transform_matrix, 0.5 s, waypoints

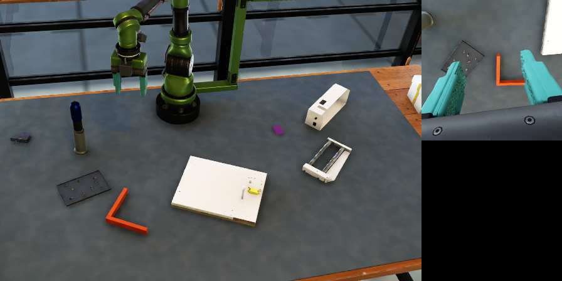R 258 -198 313, 3 1 -100, 36 93 2, 66. Camera 1477 -307 1243, -70 21 -68, 23 97 7
matrix: -0.932 0.360 0.026 0.258 0.361 0.933 0.014 -0.198 -0.019 0.022 -1.000 0.313; gripper: 0.066

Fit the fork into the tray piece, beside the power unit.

matrix: -0.942 0.323 0.089 0.170 0.322 0.946 -0.018 -0.342 -0.090 0.012 -0.996 0.282
